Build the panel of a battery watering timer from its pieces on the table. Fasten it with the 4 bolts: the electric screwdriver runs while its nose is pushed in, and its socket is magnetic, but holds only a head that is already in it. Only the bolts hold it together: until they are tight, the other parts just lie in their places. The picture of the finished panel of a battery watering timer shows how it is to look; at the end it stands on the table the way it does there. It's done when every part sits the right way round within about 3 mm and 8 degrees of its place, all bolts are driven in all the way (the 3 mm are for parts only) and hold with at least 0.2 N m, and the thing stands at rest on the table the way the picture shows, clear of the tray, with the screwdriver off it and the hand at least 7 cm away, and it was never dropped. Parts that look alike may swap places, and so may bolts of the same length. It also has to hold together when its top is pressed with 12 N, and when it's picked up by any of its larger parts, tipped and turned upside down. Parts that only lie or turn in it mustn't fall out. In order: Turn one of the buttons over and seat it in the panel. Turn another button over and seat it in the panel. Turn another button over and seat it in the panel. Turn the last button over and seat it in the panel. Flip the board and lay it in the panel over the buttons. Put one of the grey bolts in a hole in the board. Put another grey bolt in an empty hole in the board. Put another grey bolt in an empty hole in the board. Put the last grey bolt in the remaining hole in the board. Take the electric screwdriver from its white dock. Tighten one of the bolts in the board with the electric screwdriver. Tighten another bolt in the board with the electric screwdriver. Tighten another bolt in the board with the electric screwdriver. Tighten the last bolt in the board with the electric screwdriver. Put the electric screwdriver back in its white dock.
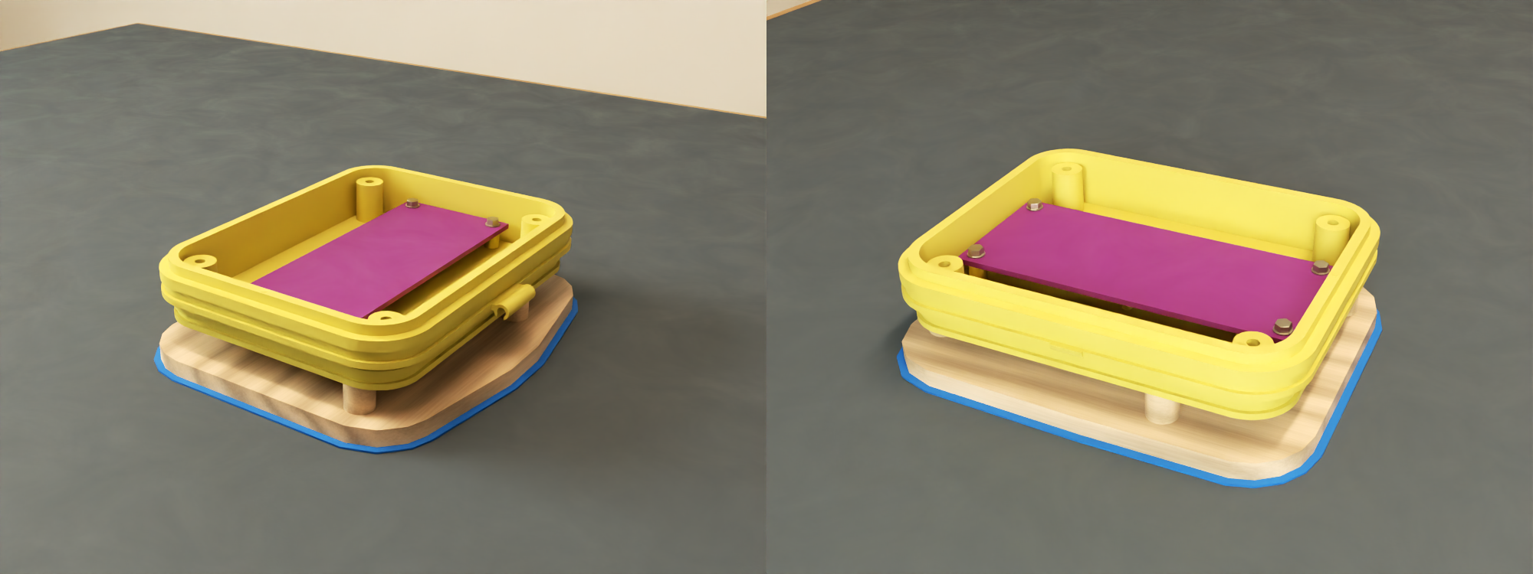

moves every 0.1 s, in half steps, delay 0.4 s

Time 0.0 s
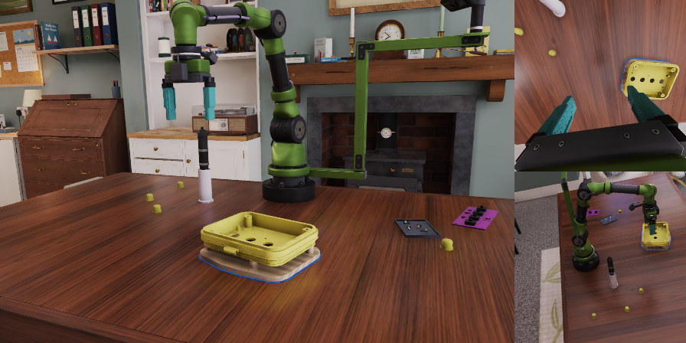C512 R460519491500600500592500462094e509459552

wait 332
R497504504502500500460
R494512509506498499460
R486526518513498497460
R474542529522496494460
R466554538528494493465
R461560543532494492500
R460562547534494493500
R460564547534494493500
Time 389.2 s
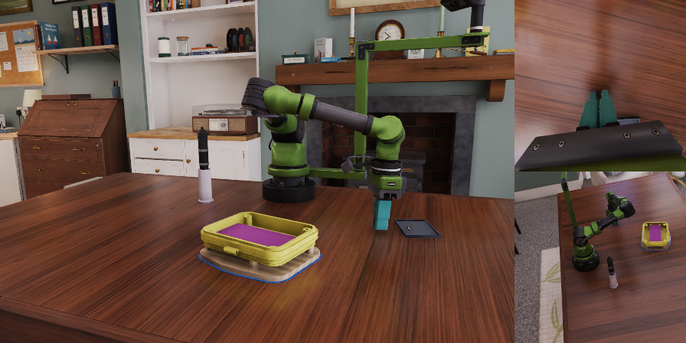C512 R571586483493600500498500600008e501507498

hold
hold
hold
hold
hold
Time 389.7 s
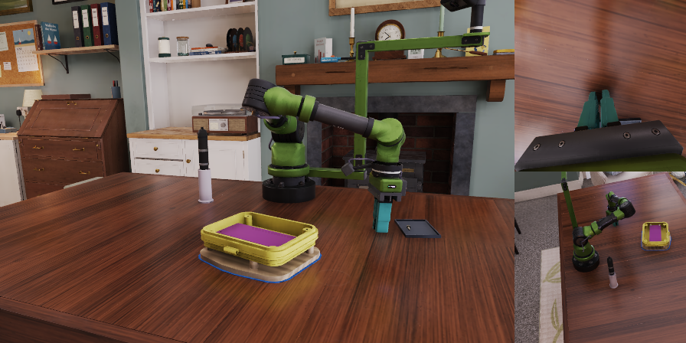C512 R571587483493600500498500600020e501508498

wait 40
R500494500500498498500
R500486500502494498500
R500484498502484498500
R503486496503474496500e491500502
R501486496503468495500
R501488496502466492500
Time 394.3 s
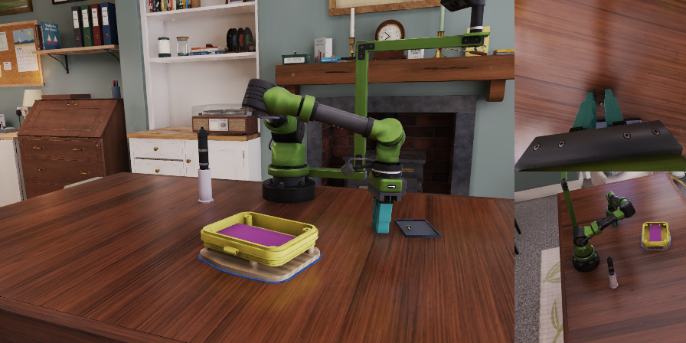C512 R571586483494600500497500600020e501507499

R501490496502464492500
R500490498501464494500
R501490496501468494500
R500492498501470494500e487508502
R500500498501476494500
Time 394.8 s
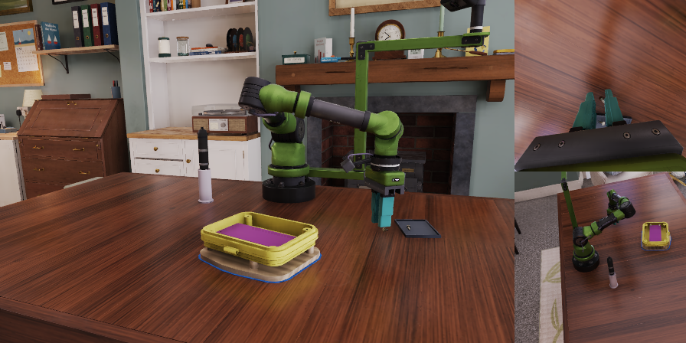C512 R571582482499600501470499595020e498506500

R500508498501486496500
R500510500500494498500
R500506500500498500500
R498504500
hold
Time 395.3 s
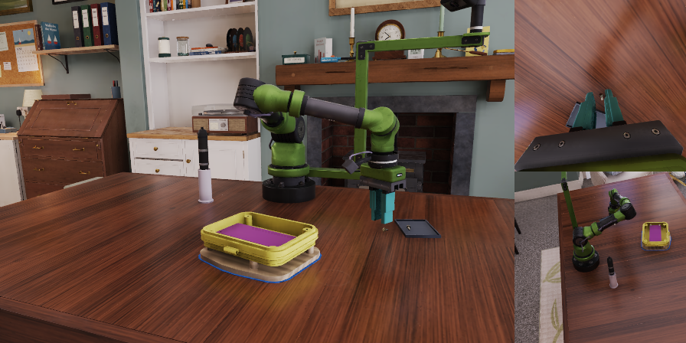C512 R571581481504600503445500583020e496508500

hold
hold
hold
hold
hold
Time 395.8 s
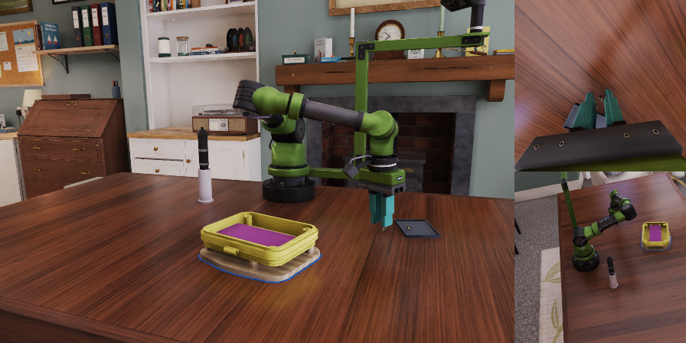C512 R571582481504600503444500583020e496508500

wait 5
R502502500
R502512502
R502520502
R502520502
R500516500
R500512500
R500506502
R500502502
hold
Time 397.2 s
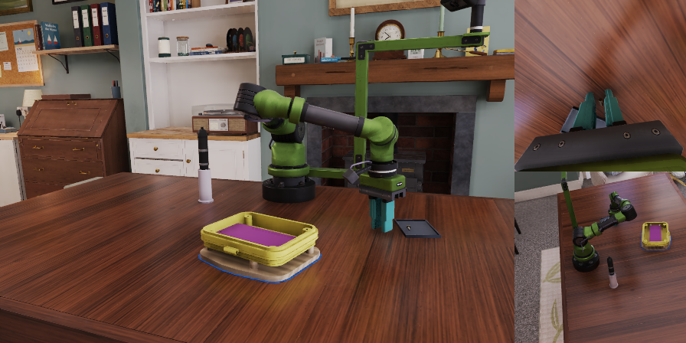C512 R571586481504600503444500583020e496510499

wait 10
R500500500500500500497
hold
hold
hold
R500500500500500500497
hold
R500500500500500500497
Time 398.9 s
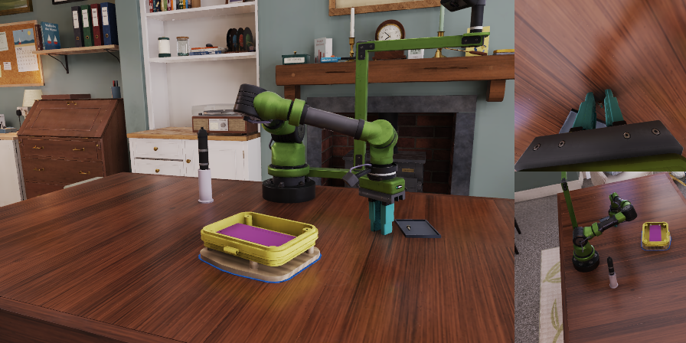C512 R571587482504600503444500583018e496510499

hold
R500500500500500500497
hold
hold
hold
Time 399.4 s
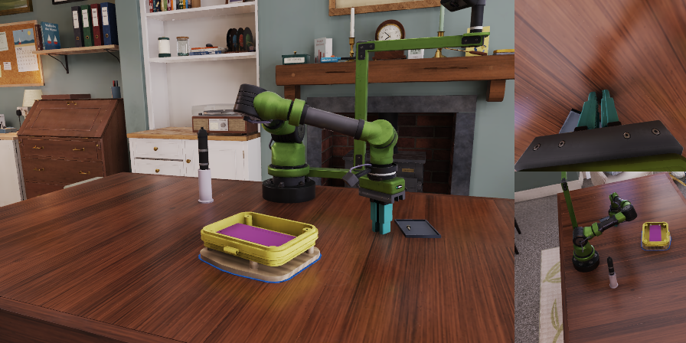C512 R571587482504600503444500583011e496510499

R500500500500500500497
hold
hold
hold
hold
hold
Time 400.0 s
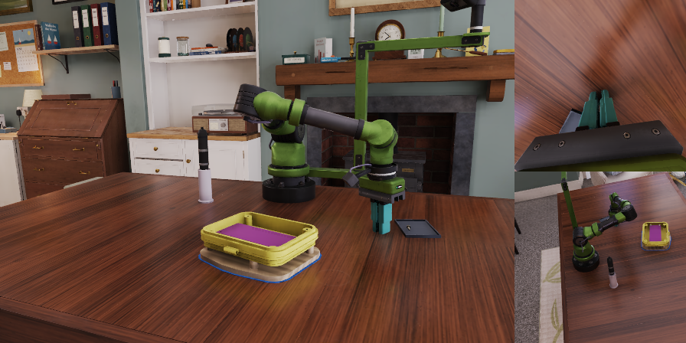C512 R571587482504600503444500583008e496510499

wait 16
R500498500
R500488500
R496476497502500502500
R481464494503508507500
R465456491506516511500e493470515
R449450488509522518500
R442450486510526520500
R440452486508528522500
R439456488507528524500e506462520
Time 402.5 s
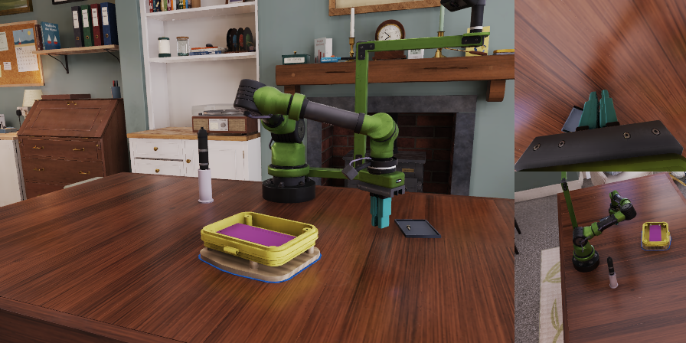C512 R568581481501600504447497585008e495505501

R439462488505526524500
R440468486505526524500
R438474485505526526500
R440478486503526527500
R440484486501526527500e513486505
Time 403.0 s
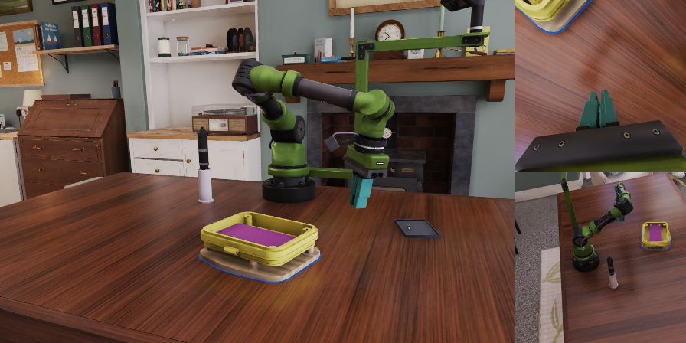C512 R552568477483598514472482594008e496494507

R439488488501524527500
R437492487501524527500
R438496485500524529500
R438500483498522528500
R438500483496522528500
